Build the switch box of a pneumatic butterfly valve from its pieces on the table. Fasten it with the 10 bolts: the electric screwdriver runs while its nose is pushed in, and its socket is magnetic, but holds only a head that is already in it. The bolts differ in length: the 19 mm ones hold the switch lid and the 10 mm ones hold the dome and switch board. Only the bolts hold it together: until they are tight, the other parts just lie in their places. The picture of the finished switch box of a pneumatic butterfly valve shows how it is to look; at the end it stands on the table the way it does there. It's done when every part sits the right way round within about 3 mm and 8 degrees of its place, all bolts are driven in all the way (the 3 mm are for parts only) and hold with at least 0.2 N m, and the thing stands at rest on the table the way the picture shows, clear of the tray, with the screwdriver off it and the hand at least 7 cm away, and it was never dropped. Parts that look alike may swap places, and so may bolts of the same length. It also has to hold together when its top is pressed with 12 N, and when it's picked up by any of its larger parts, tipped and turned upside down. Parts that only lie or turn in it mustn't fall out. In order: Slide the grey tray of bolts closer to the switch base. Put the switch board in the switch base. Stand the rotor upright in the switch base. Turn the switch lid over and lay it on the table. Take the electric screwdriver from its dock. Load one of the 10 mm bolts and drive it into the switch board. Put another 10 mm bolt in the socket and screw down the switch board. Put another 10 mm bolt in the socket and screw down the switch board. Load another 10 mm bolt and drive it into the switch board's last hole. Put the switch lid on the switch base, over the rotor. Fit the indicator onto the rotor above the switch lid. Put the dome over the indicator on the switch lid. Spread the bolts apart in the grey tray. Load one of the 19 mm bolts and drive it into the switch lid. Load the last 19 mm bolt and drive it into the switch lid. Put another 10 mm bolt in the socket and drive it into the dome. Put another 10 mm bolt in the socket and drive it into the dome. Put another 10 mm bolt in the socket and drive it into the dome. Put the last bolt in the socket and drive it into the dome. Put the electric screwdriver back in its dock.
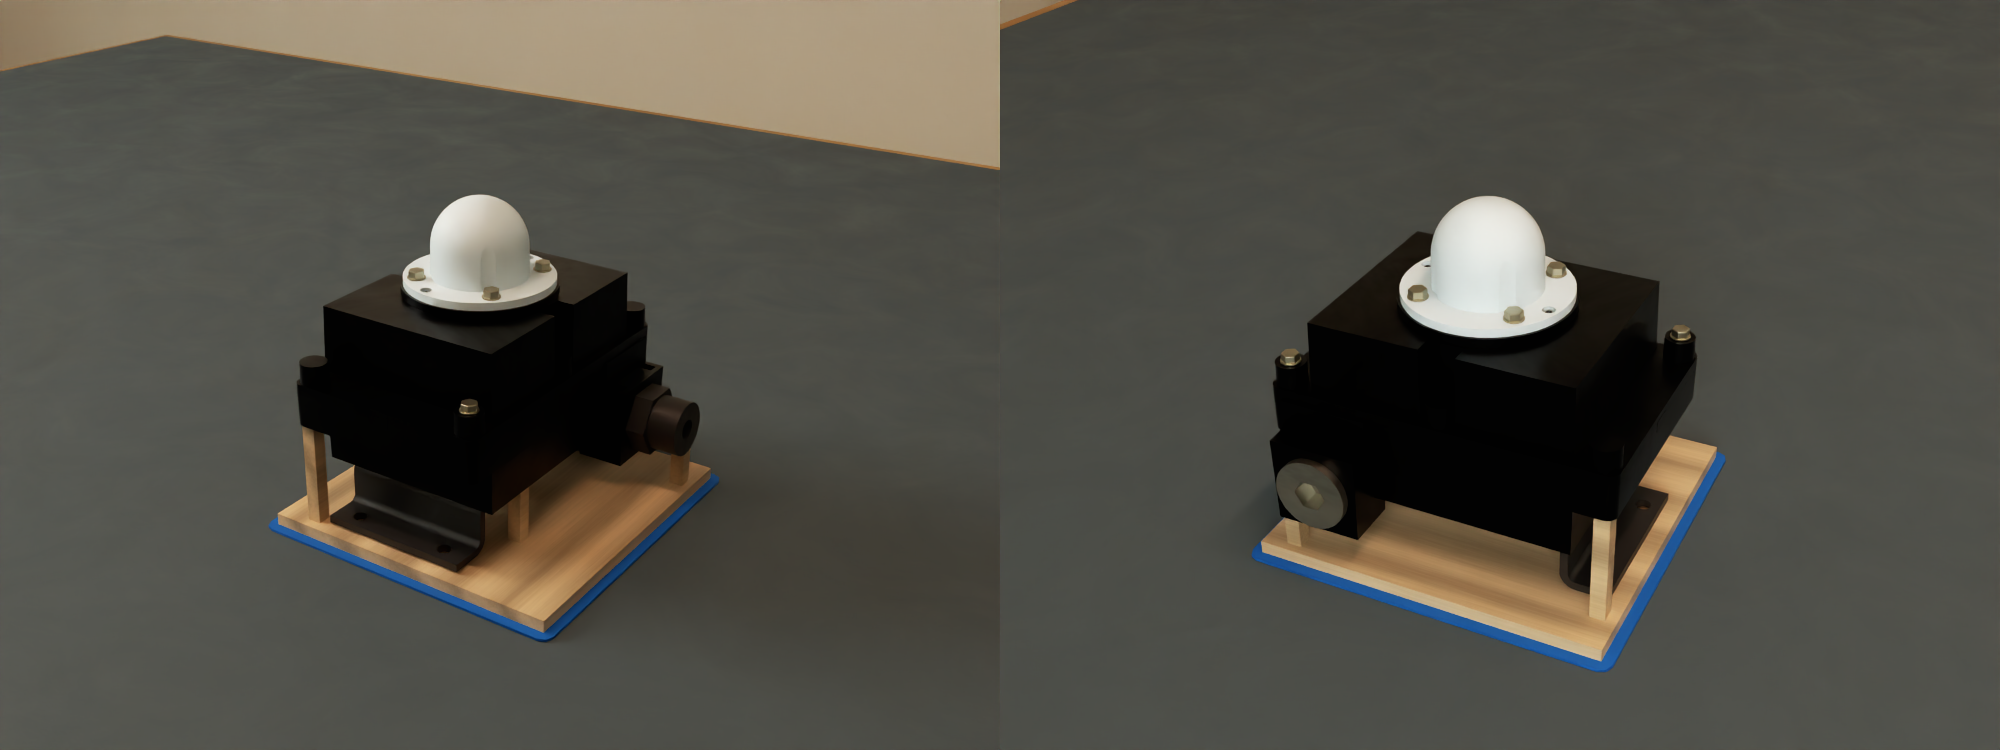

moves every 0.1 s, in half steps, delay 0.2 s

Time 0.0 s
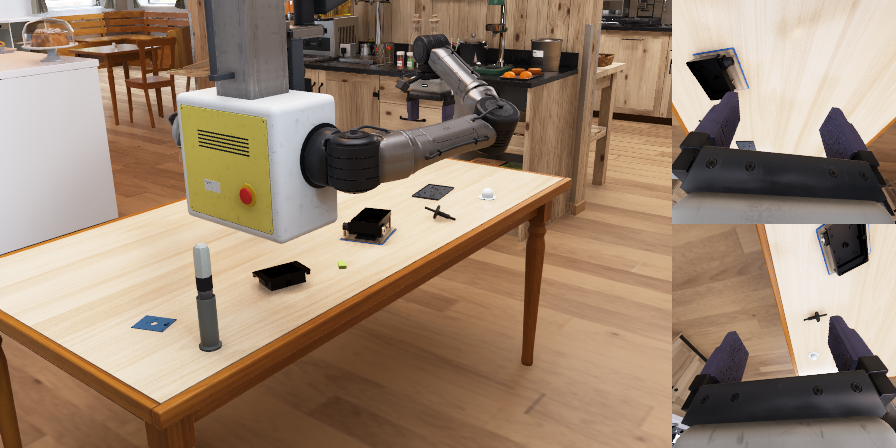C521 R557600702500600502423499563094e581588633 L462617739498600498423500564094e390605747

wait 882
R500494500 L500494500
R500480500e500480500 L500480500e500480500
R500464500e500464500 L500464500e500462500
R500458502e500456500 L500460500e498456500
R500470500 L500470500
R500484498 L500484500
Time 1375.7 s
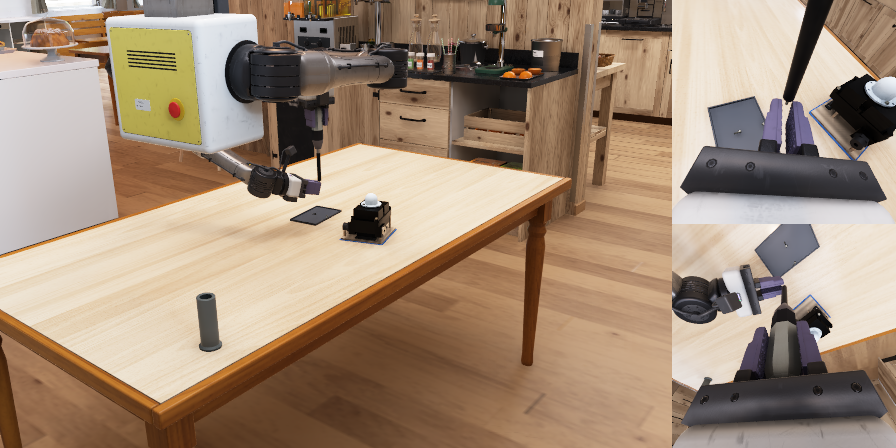C521 R478612756501600502582498557031e527562689 L480659754586524545547498412009e373609765

hold
L498500498
hold
hold
hold
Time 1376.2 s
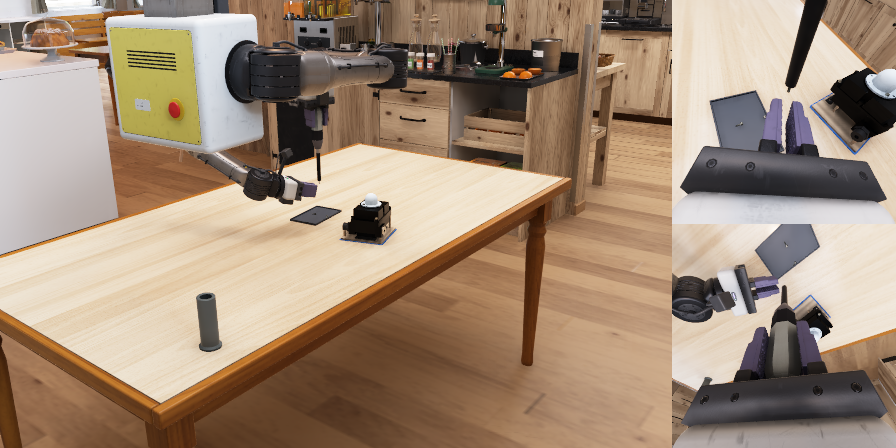C521 R478612756501600502582498557031e527562689 L478660753586524545547498412009e372610765

hold
hold
hold
hold
hold
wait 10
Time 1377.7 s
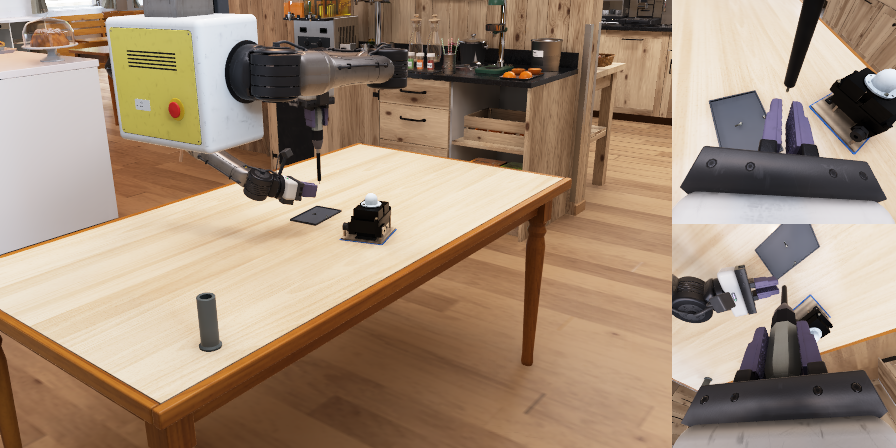C521 R478612756501600501582498557031e527562689 L478660753586524545547498412009e372610765

hold
hold
hold
hold
hold
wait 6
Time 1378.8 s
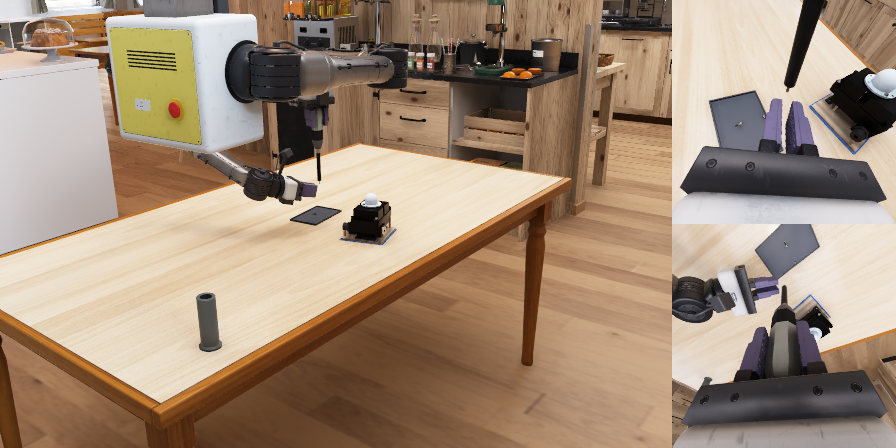C521 R478612756501600501582498557031e527562689 L478660753586524545547498412009e372610765

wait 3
R506496496500502500500 L500502504496498506500
R516496491500506500500 L500506506488496514500
R537492479500514500500 L498512512473492527500e515468522
R559490466500524500500 L495518520457484541500
R579486454500530500500 L495520524443474544500
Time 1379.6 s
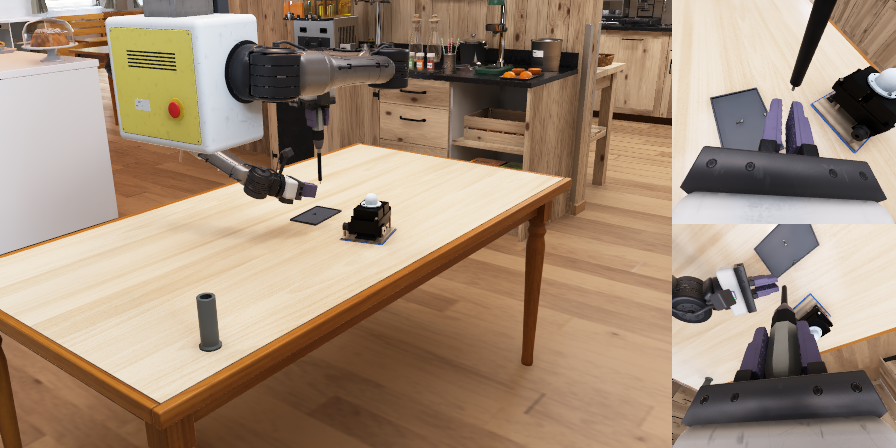C521 R480611755501600501583498555031e528562688 L478661753584529545548497413009e372608765

R588484451500534500500e558486434 L495522522433462540500
R590484449500536500500 L493522520431448532500
R592486449500538500500 L491518520433436524500
R592488445498536500500 L491516516439428516500
R588490443498536500500 L494514514446424512500
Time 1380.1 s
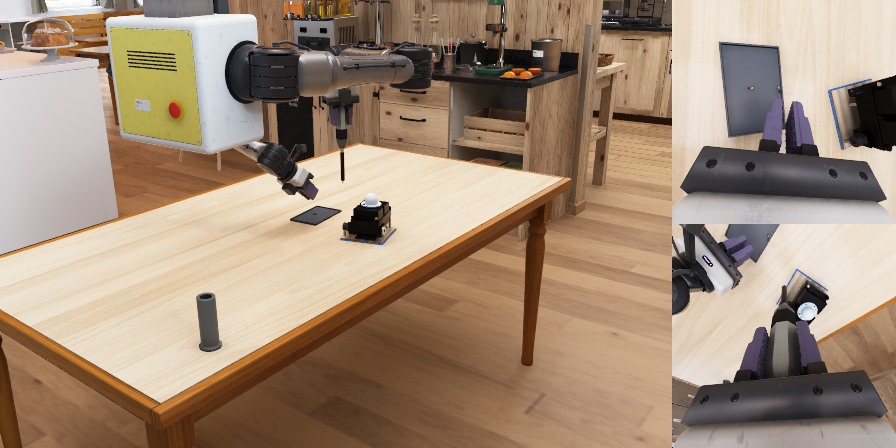C521 R501608743501600502596498529031e544560669 L477666759552577536577475441009e381598771

R578498446500532500500 L494514512452418508500
R561514460500526500500 L494512512458416505500e516520487
R541530475500516500500 L494510512464412503500
R520540491e505512484 L496508514470410501500
R508540498500502500500 L498508514474408501500
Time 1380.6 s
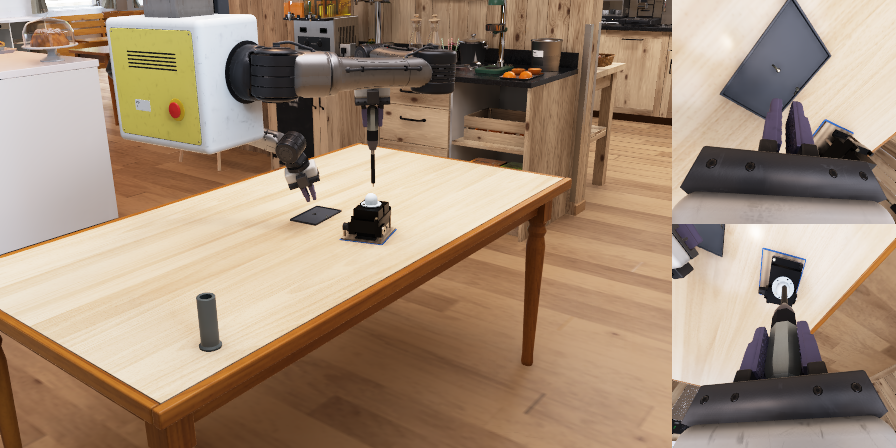C521 R519608732501600501600499503031e551561655 L476669764526593525595470510009e385601769

R502530500 L498508512478408501500
R500520500 L498508510480408499500
L498504510484406499500
L498506510488404500500e510528486
Re502498502 L498506510490404498500
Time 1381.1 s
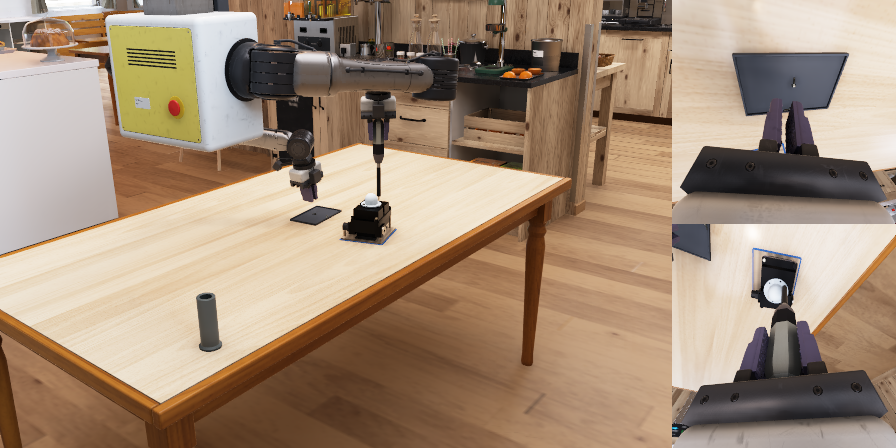C521 R522617730501600501600499500031e552564653 L474671769509598516555482581009e388607763

L498506510492406498500e509524484
L498502508492404498500
L502502508494404498500
L500506510498404498500
L498506508500406498500
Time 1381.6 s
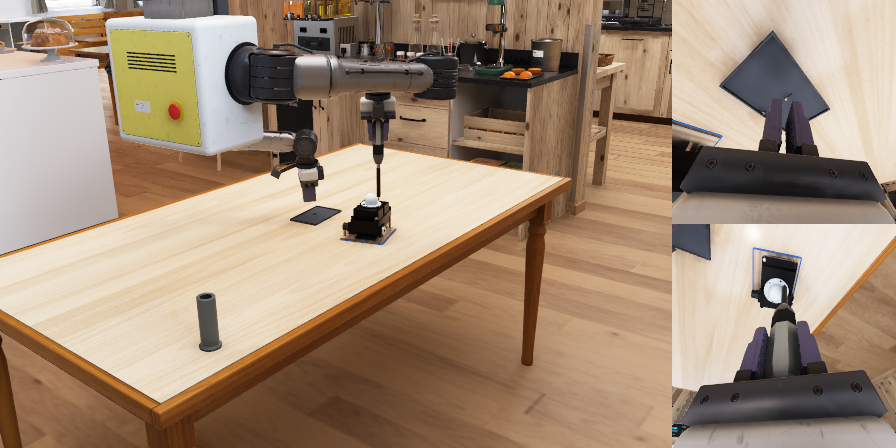C521 R522617730501600501600499500031e552563653 L472672772499600509475491596009e391614759

L498506510500404498500
L500504508500404498500
L500504508502402498500e511514480
R500498500 L500504508504404496500
L500502510504404496500
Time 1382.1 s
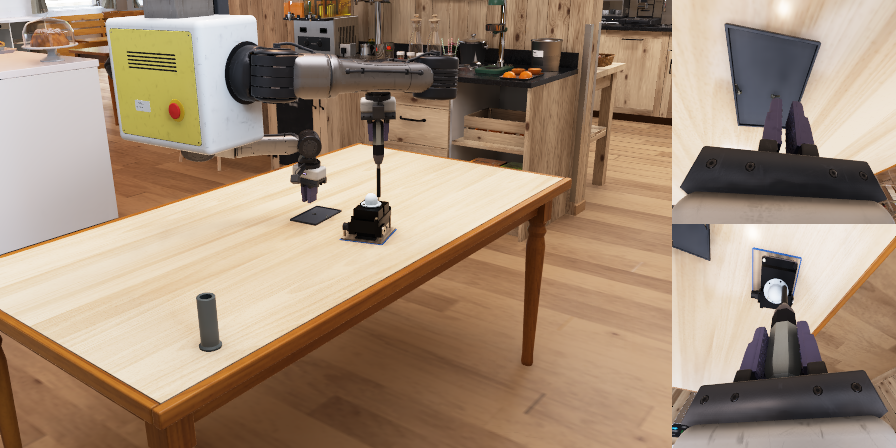C521 R522617730501600501600499500031e552563653 L470674773494600504407493537009e394620752

L500504508504404496500
L502504506506404496500
L500504506506406496500
L500502508506410496500e513512478
L500504508504420498500
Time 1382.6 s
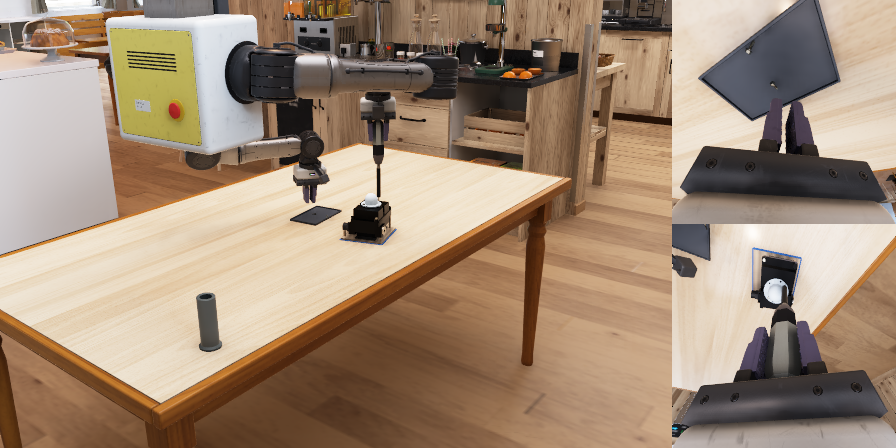C521 R522617730501600501600499500031e552563653 L469675773494600503411496454009e397625745

L502502506504442498500
L502502502502466498500
L500500500502486498500
hold
hold
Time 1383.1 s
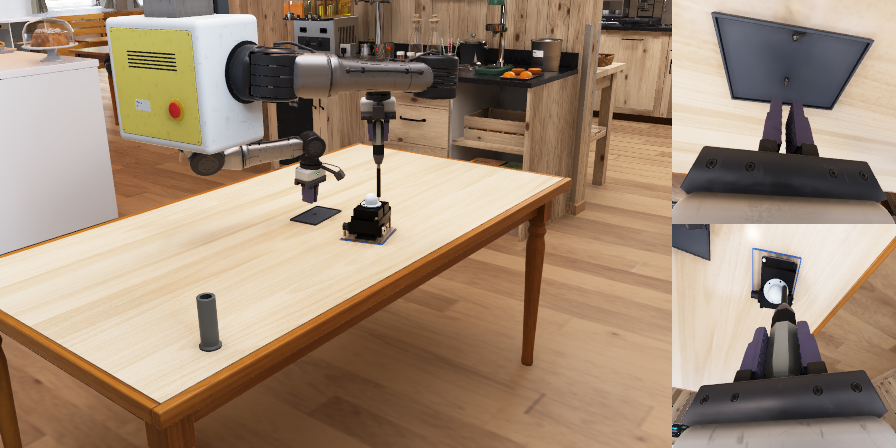C521 R522617730501600501600499500031e552563653 L470676773495600503446500416009e399626742

hold
hold
hold
hold
hold
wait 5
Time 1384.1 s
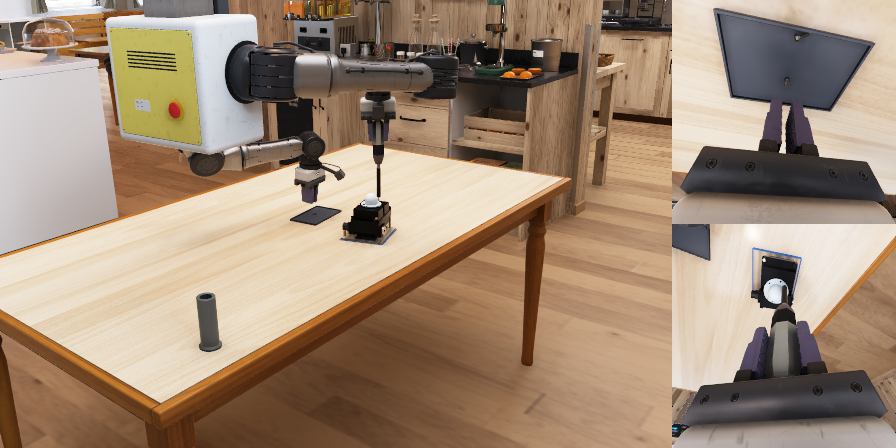C521 R522617730501600501600499500031e552563653 L470676773495600504447500415009e399627742

hold
hold
hold
hold
hold
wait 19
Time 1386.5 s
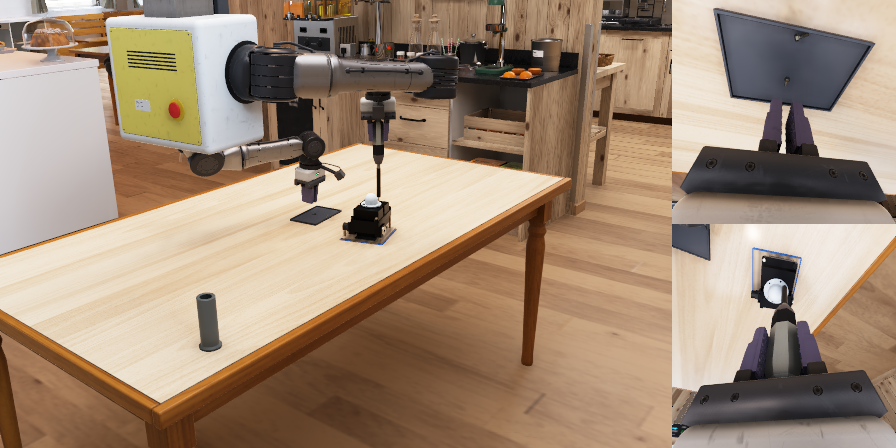C521 R522617730501600501600499500031e552563653 L470676773495600504447500415009e399627742

hold
hold
hold
hold
hold
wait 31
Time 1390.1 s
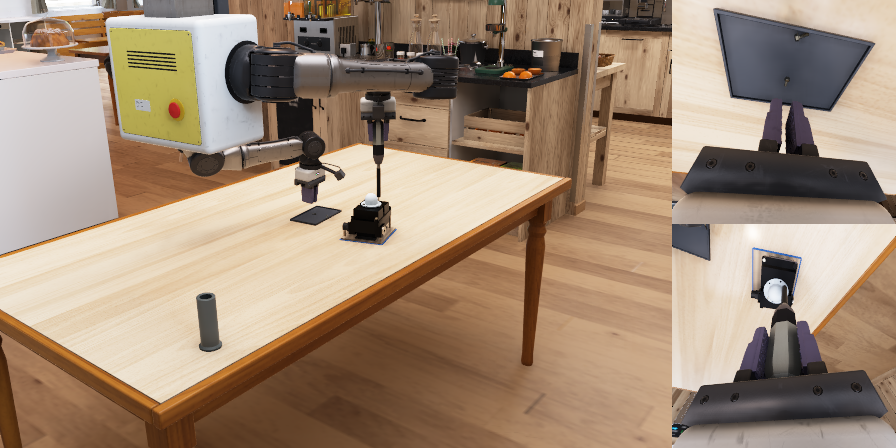C521 R522617730501600501600499500031e552563653 L470676773495600504447500415009e399627742

hold
L500508502
R500500498 L500520504
L498534504
L498540504
R500500500 L498534502
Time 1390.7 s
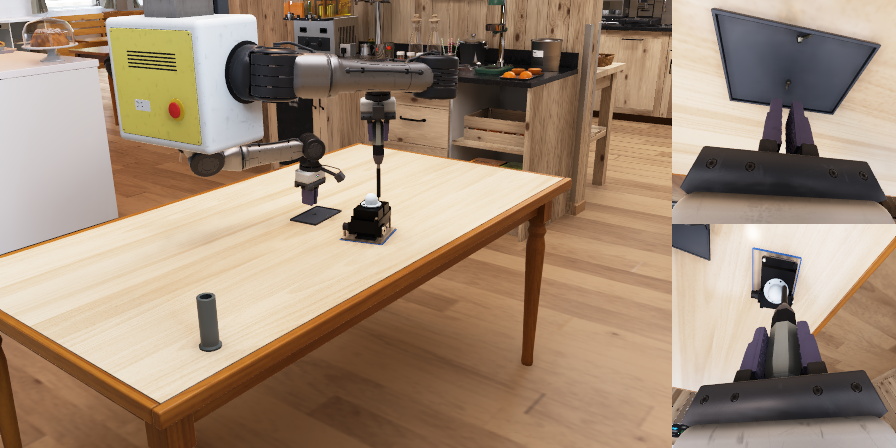C521 R522617730501600501600499500031e552563653 L470678774495600504447500415009e399627742

L498522500
R502500500 L498514498
R502500500 L500510500
L502506500
L502504500
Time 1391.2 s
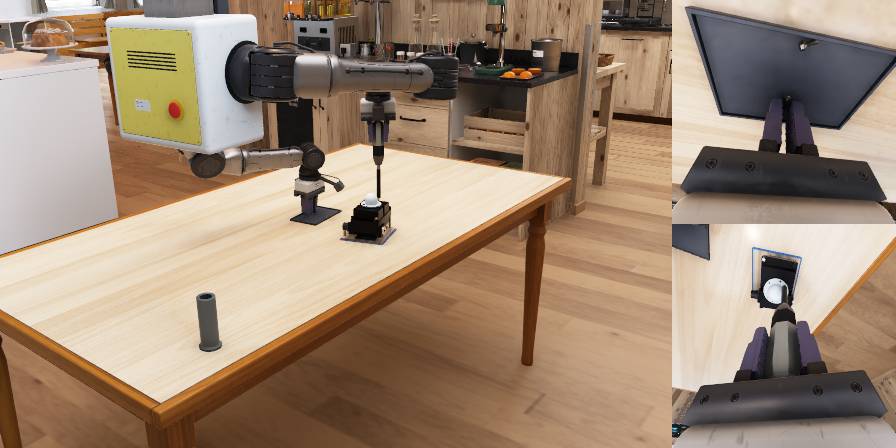C521 R522618730501600501600499500031e552564653 L469686774495600504447500415009e400627740

R500498500 L502504500500500500491
hold
hold
hold
hold
hold
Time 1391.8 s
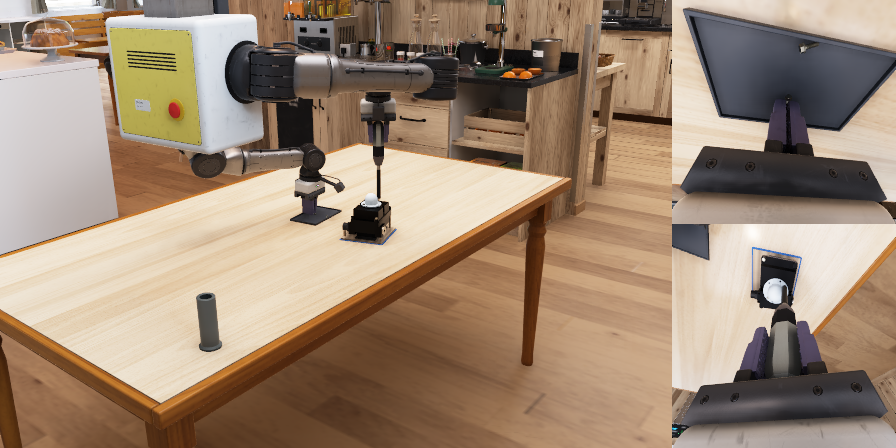C521 R522618730501600501600499500031e552564653 L469686774494600504447500415001e401627740

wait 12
R500500498
hold
R500500500
R500500500
R500502502
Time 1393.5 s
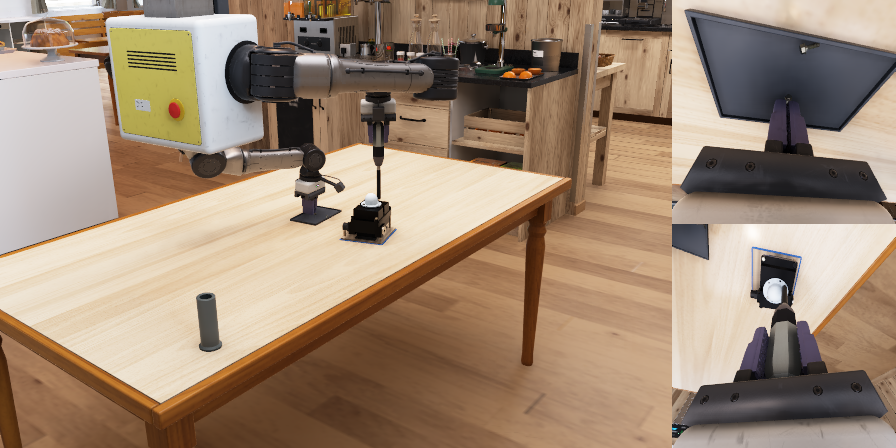C521 R522618730501600501600499500031e552564652 L469686774494600504447500415001e401627740

hold
R500502500
R502500500
hold
hold
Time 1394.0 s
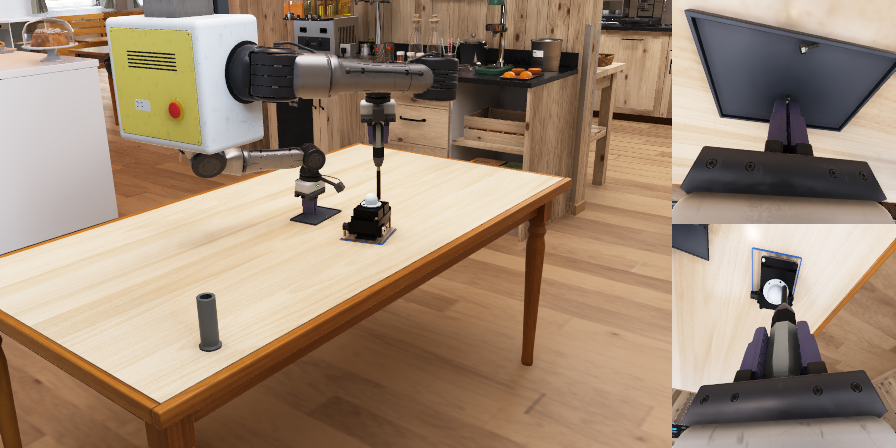C521 R522619730501600501600499500031e552564653 L469686774494600504447500415001e401627740

R500498500
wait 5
R500504500
R500508500
R500512500
R502514500
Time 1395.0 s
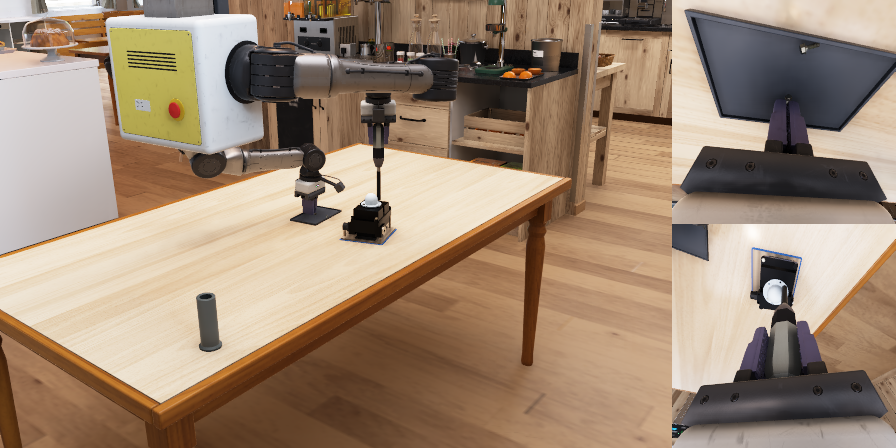C521 R522620730501600501600499500031e552565653 L469686774494600504447500415001e401627740

R500514498
hold
L498504500
hold
R498510496
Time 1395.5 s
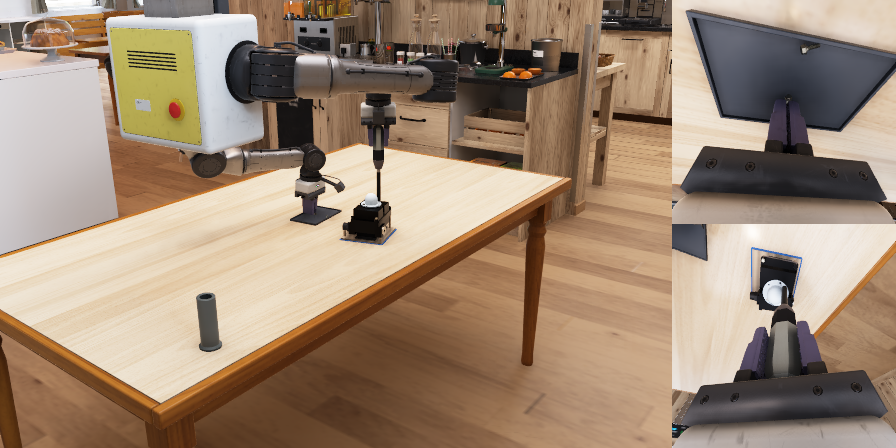C521 R522621730501600501600499500031e552565653 L469686774494600504447500415001e401627740

R498512496
hold
R500512498
hold
hold
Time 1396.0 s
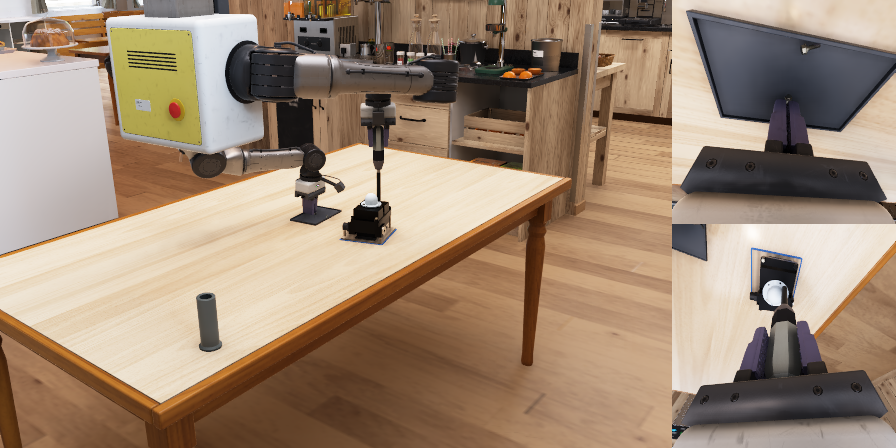C521 R522621730501600501600499500031e552565652 L469686774495600504447500415001e401627740

hold
hold
hold
hold
hold
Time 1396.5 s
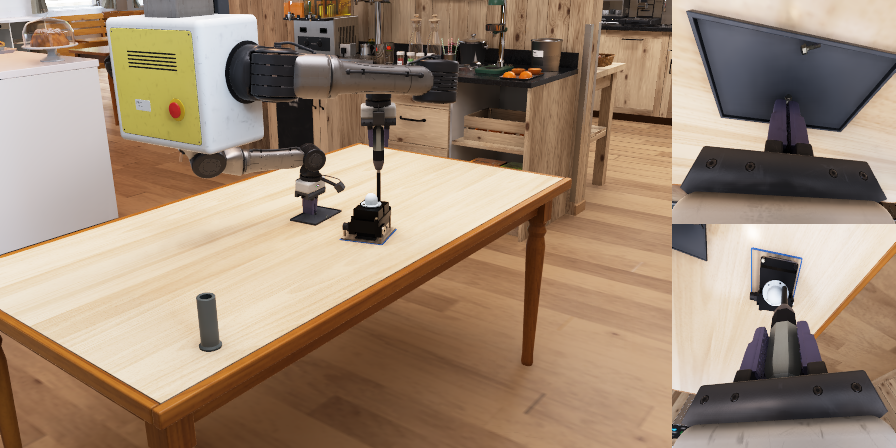C521 R522621730501600501600499500031e552566653 L469686774495600504447500415001e401627740

R498512498
hold
hold
hold
R500512498
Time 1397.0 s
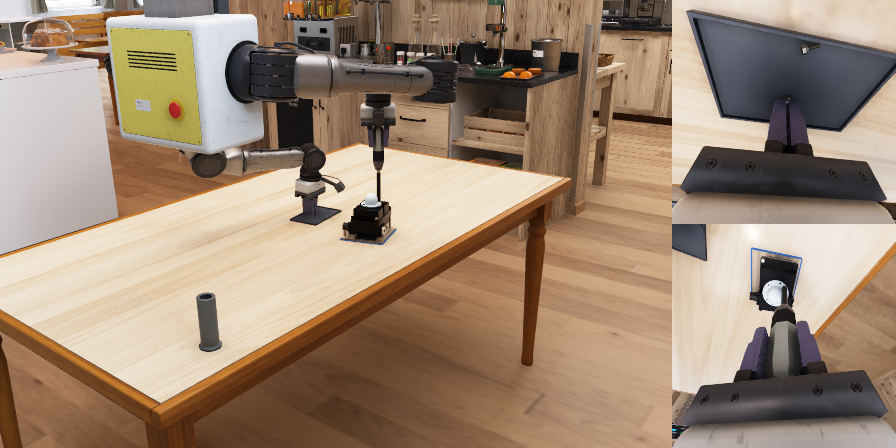C521 R522621730501600501600499500031e552566653 L469686774495600504447500415001e401627740

hold
hold
hold
hold
R498512498
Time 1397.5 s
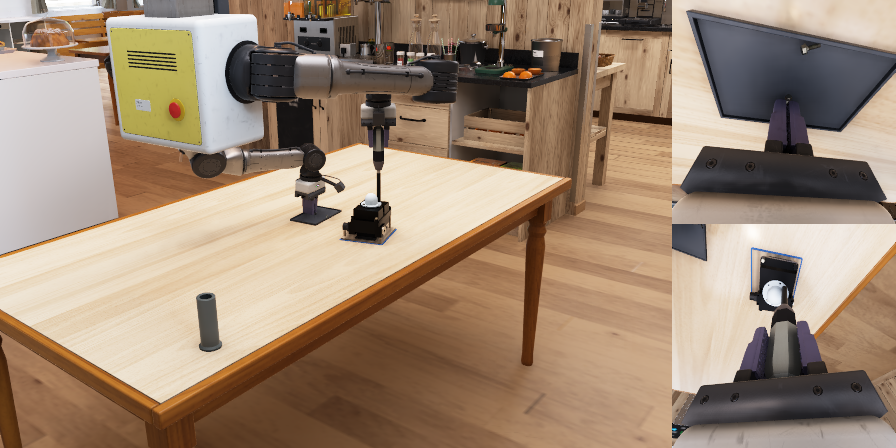C521 R522621730501600501600499500031e552566653 L469686774495600504447500415001e401627740

hold
hold
hold
hold
hold
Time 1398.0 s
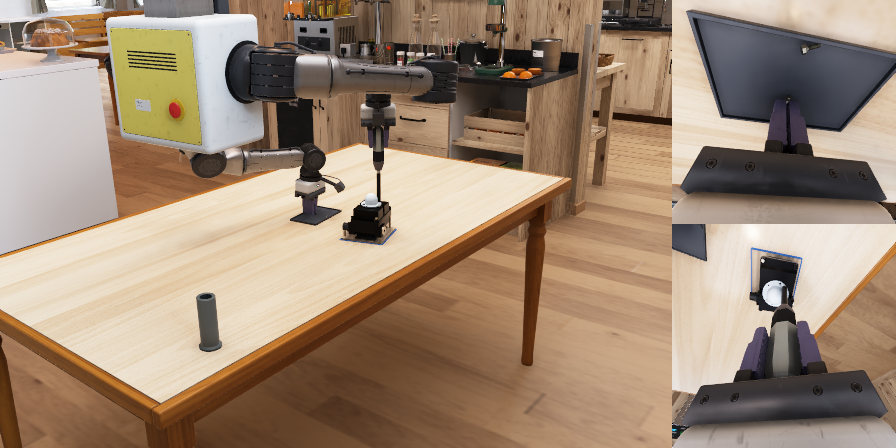C521 R522622730501600501600499500031e552566653 L469686774495600504447500415001e401627740

hold
hold
R500512498
hold
hold
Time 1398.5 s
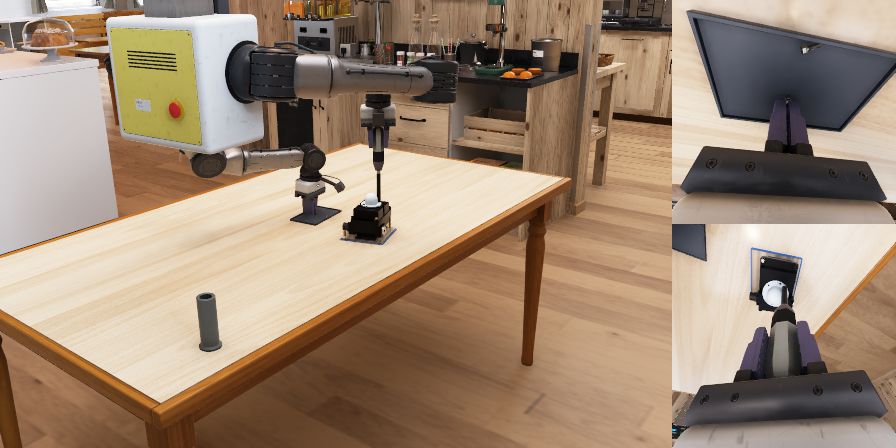C521 R522622730501600501600499500031e552566653 L469686774495600504447500415001e401627740

hold
hold
hold
hold
hold
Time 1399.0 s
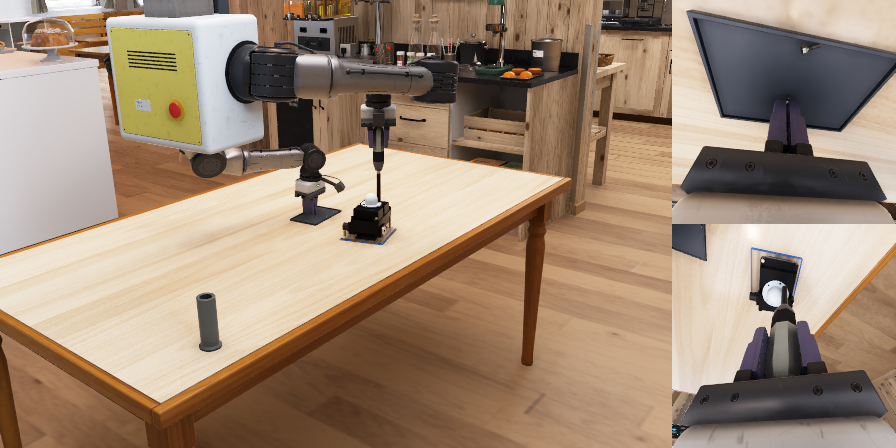C521 R522622730501600501600499500031e552566653 L469686774495600504447500415001e401627740

hold
hold
R498510496
hold
hold
R500512498
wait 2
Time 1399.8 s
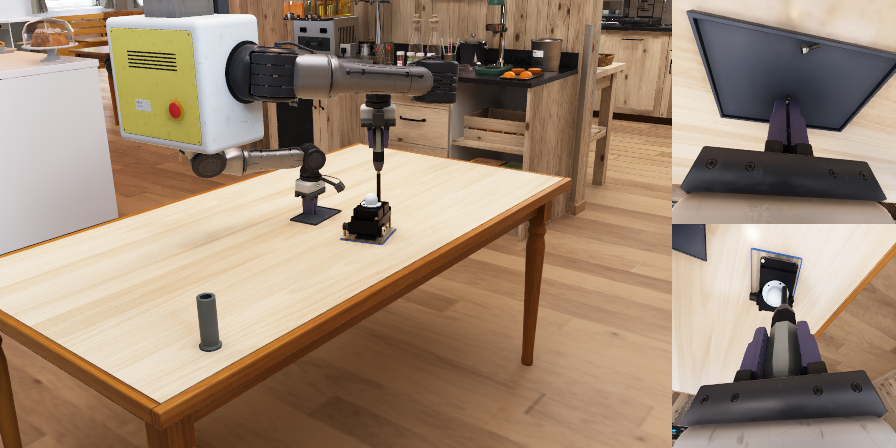C521 R522622730501600501600499500031e552566653 L469686774495600504447500415001e401627740

hold
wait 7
Re472638487
hold
hold
hold
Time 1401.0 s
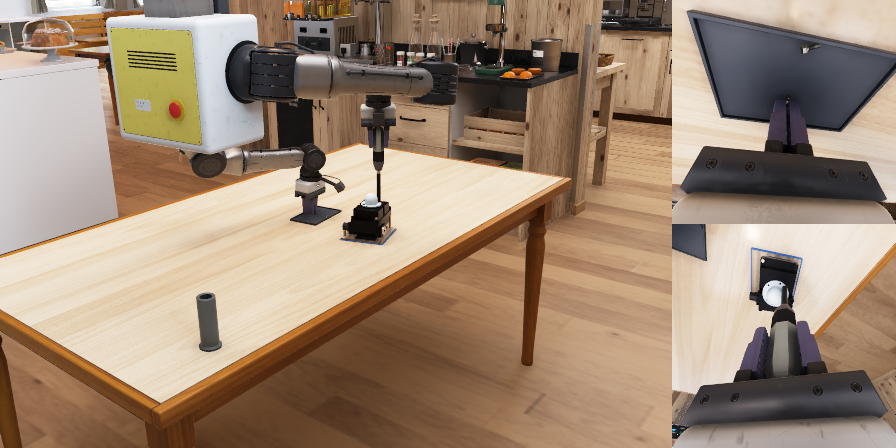C521 R521621730502600500600498501030e551571653 L470686774494600504447500415001e400627740

hold
hold
hold
hold
hold
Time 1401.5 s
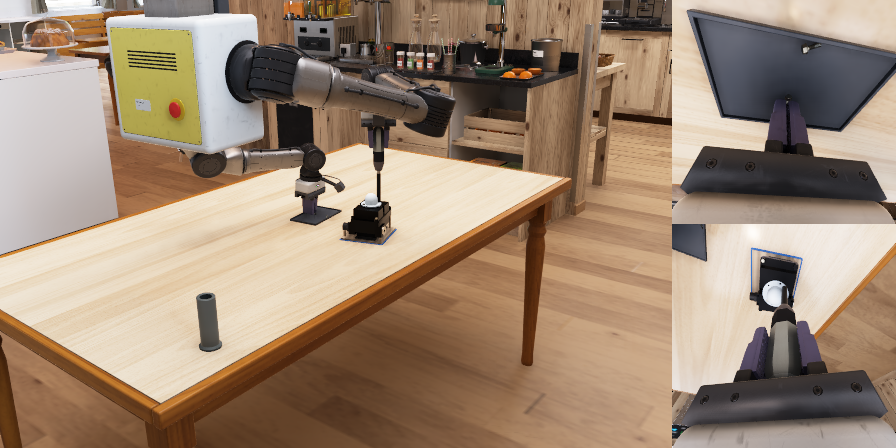C521 R522622730501600501600499500031e548583651 L469686774495600504447500415001e401627740

hold
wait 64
L498502498
L498492498500502500500
L498480496500510498500
L500468496504528496500e475500517
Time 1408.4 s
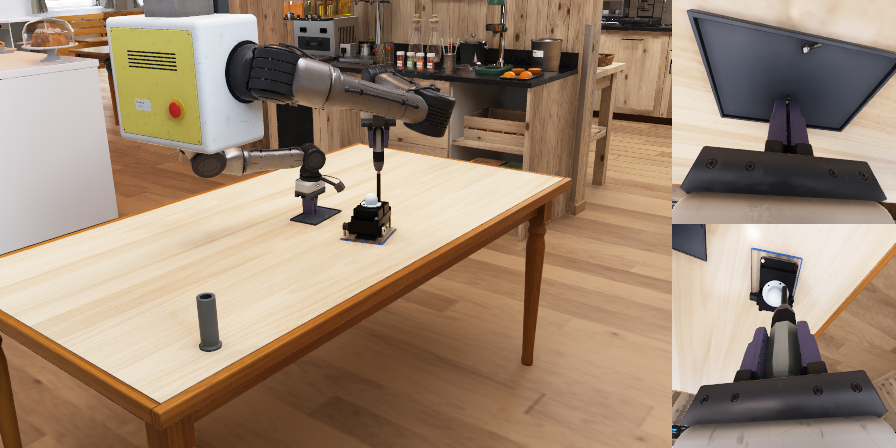C521 R522622730501600501600499500031e548583651 L469685774495600504446500416001e400627740

L502468494508550492500
L502476492510570490500
L502486488512584488500
L504492490516590489500
R498510498 L506492490518592489500e453488529
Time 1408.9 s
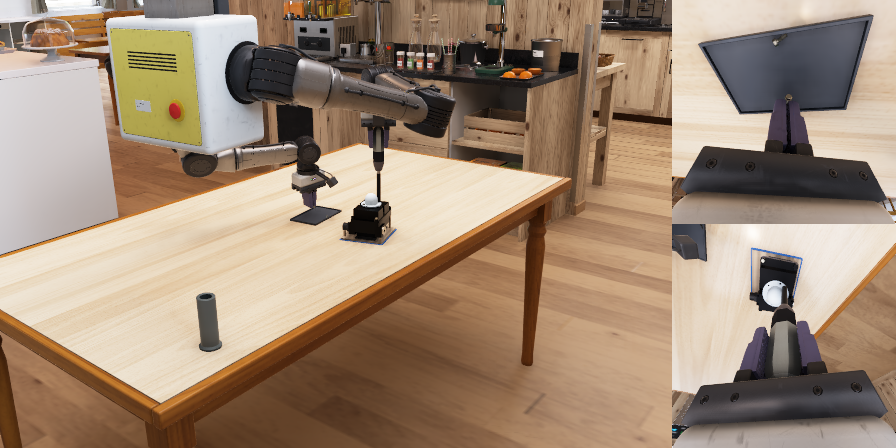C521 R522622730501600501600499500031e548583651 L470679773503599510418509443001e394628743

R498506498 L508492490522590493500
R500500498 L506492490528590495500
R500488500 L508494488534588495500
R498474500 L506494488538588497500
R496454502 L506492488540584499500e471476529
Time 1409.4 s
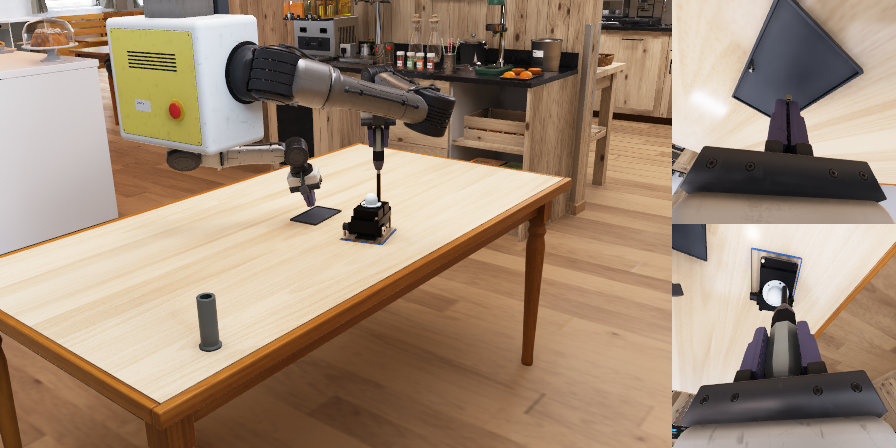C521 R522621730501600501600499500031e549582651 L472677773525594521406518530001e381624751

R494438506 L508490490542582501500
R478444515 L508490490546580503500
R459460527e491466542 L508492488550580506500
R433478540e480466559 L506492490554578508500
R420488552 L504490492558574508500
